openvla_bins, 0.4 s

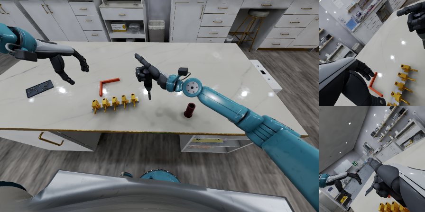R -103 -103 391, -94 27 -20, -34 -77 54, 0, tips 66 95 79, 21 38 76, 4 37 74. L -304 -118 398, 0 56 83, -27 80 -54, 59, tips 15 -10 125, 21 -84 126, 4 -84 126. Base. Camera 533, 0 -57 -82

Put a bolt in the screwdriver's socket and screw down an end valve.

128 128 128 128 128 128 0 128 128 128 128 128 128 128 128 128 128 128 128 128 128 128 157 128 128 128 128 128 128 128 128 128 131 228 122
